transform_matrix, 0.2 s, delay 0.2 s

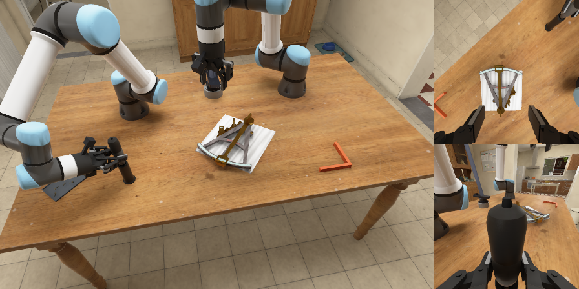R 502 -427 911, -47 81 -35, 86 50 0, 36. L 451 -61 1131, -1 1 -100, -64 -77 0, 68. Camera 1204 -166 1625, -69 10 -72, 17 98 -3
right matrix: -0.178 0.865 -0.470 0.502 0.300 0.502 0.811 -0.427 0.937 0.003 -0.349 0.911; gripper: 0.036
left matrix: 0.765 -0.644 -0.010 0.451 -0.644 -0.765 0.008 -0.061 -0.013 0.001 -1.000 1.131; gripper: 0.068

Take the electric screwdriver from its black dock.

right matrix: -0.178 0.864 -0.470 0.503 0.300 0.503 0.811 -0.426 0.937 0.003 -0.349 0.973; gripper: 0.027
left matrix: 0.765 -0.644 -0.010 0.451 -0.644 -0.765 0.007 -0.061 -0.012 0.001 -1.000 1.133
